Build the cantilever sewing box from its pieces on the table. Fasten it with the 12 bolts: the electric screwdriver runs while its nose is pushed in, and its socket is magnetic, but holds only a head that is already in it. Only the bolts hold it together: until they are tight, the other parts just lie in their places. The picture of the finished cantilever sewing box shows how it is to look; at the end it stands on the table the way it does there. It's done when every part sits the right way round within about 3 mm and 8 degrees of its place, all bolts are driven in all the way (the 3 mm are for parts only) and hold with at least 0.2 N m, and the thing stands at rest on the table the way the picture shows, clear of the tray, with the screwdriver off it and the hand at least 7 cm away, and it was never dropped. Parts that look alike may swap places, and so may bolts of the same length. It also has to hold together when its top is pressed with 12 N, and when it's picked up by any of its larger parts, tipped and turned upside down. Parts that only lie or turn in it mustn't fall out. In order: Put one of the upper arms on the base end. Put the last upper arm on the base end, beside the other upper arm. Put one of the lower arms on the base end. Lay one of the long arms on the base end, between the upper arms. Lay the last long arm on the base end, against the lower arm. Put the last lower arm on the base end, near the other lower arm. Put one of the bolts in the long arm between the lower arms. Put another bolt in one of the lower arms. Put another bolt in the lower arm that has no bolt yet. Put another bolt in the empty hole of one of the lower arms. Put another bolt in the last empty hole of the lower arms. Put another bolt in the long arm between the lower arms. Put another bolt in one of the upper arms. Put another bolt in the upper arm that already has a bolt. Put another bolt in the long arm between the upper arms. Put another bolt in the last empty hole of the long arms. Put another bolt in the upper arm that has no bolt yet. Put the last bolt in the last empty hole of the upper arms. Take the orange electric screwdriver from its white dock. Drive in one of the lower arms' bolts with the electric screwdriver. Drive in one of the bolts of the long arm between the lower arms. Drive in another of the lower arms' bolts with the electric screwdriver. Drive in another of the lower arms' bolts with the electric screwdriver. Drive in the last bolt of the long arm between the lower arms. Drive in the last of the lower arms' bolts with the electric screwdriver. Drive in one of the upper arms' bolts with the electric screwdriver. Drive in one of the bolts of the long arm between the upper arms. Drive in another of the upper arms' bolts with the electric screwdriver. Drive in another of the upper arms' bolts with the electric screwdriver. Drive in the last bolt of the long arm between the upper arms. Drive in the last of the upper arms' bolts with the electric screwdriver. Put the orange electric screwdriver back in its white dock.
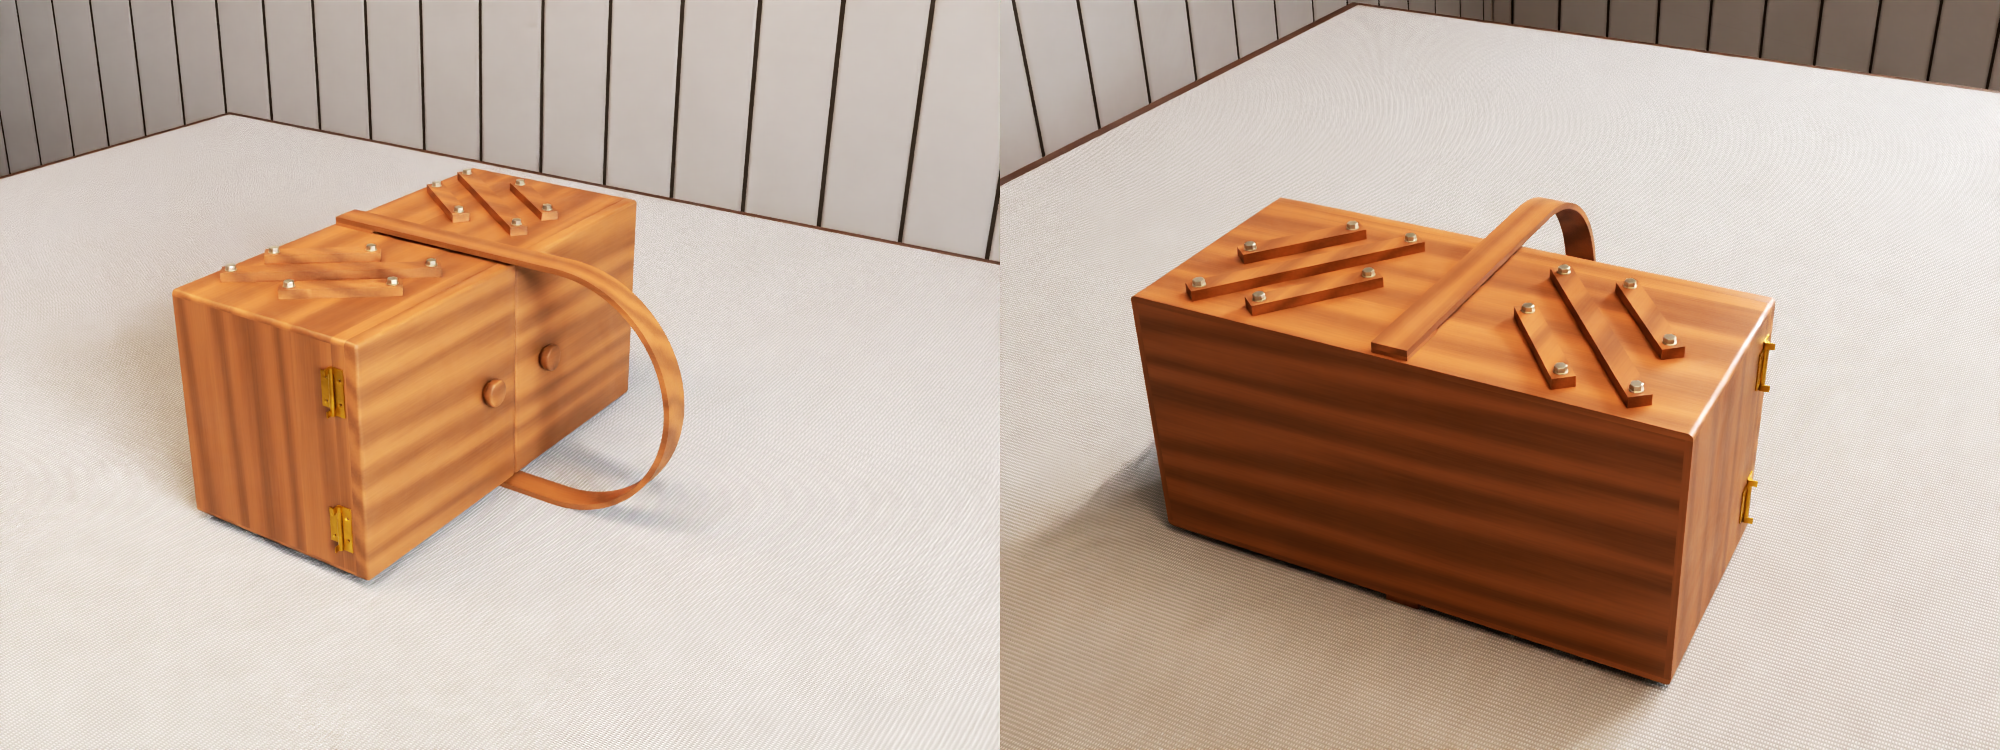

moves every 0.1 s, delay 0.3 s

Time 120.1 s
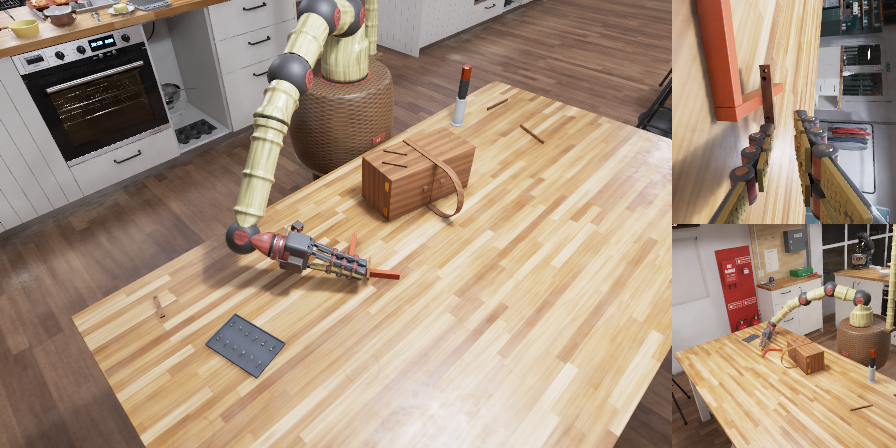C542 R508691426594531484531405495021e471603517

R506494507505500531500
R506495508505500532500
R506495509506500532500
R506493508506499532500
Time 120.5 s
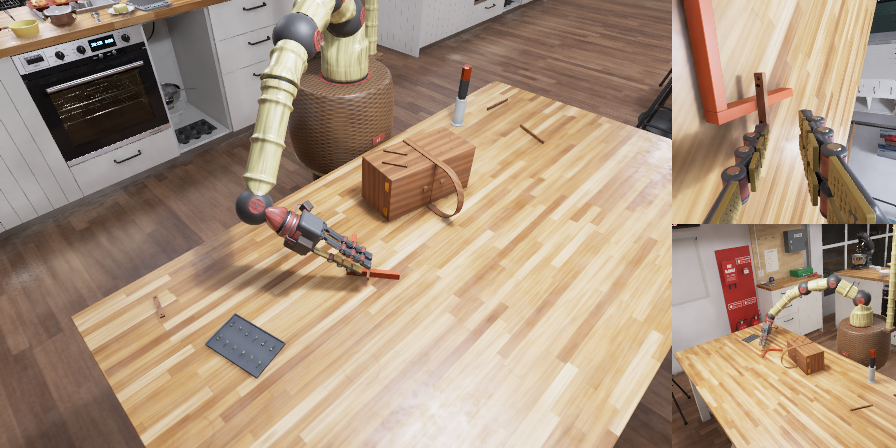C542 R510688428580559487558419490029e477585519

R506493506505499532500
R505494506505500532500
R505496506505500530500
R504499505504500526500
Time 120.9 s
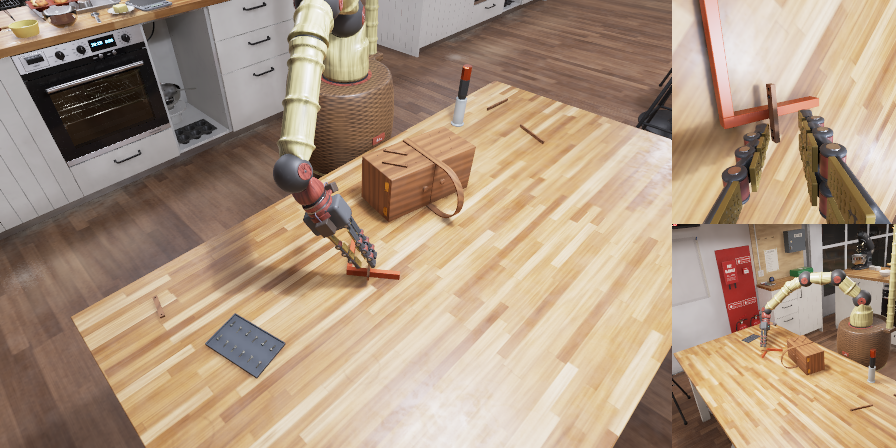C542 R512687431548587492586451486030e491566522

R503504505503500518500
R502509503501500511500
R500510502501500505500
R499509503
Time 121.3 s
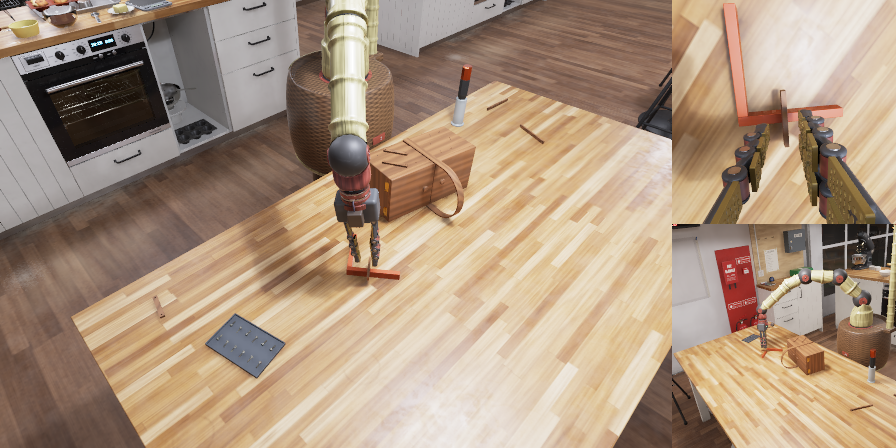C542 R514686433507600498599493484030e508560523

R499504502500500501500
hold
hold
hold
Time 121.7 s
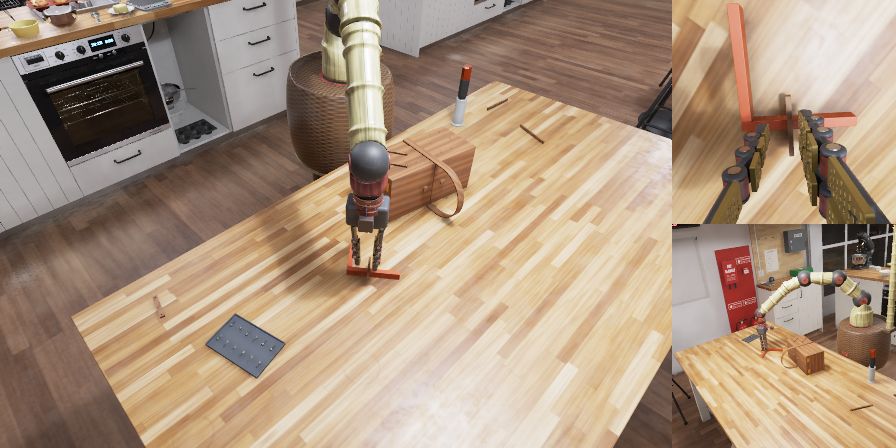C542 R514690434500600499599500484030e509562522

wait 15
R500499502
R500501502
R499504502500499500500
R496504501
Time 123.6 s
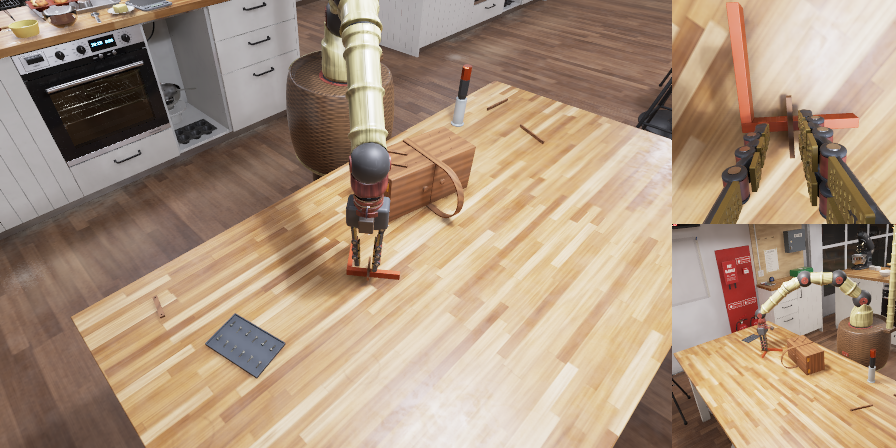C542 R514690434499600499599500484030e510563522

R493503502500499500500
R491500502
R492498503
hold
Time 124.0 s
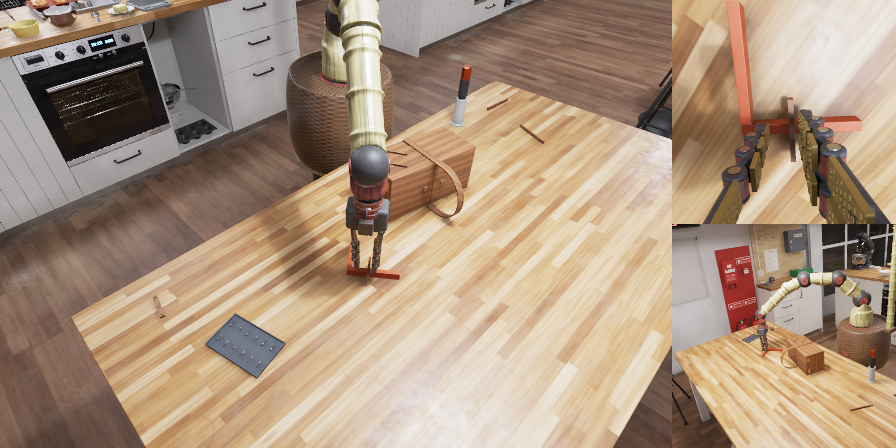C542 R514692434499600499599500485030e509564521

hold
R503498501
R506498500
R508498500
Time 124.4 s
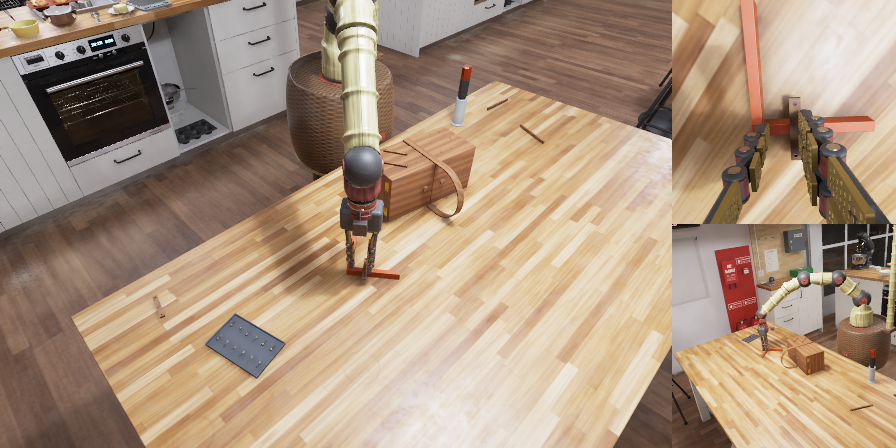C542 R511692434500600499599500485030e508564521

R507499501
hold
R501498501
hold
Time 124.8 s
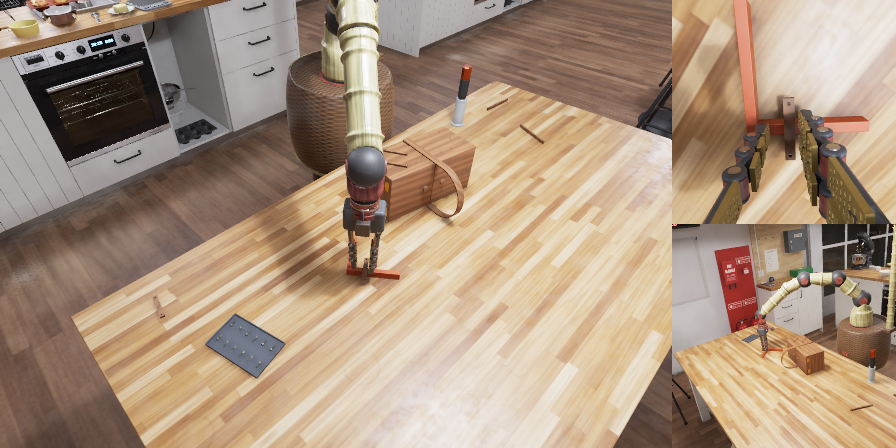C542 R513693434499600499599500485030e509564521

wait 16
R500499501
R500500501
R500501501
R500501501
